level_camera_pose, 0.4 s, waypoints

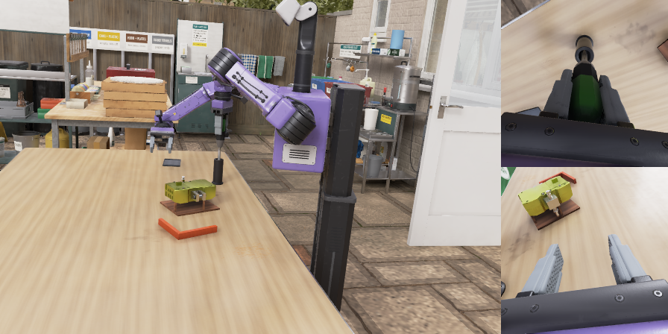R -328 432 1834, 12 37 -92, -99 0 -12, 60. L -93 342 1836, 0 100 0, -39 0 -92, 33. Base. Camera 1320, 2 25 97, 100 -7 0
R418608709512537408401500488060 L477585709500600500461500408033 B500500500

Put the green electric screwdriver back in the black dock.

L477596709500600500462500408026 B500500499
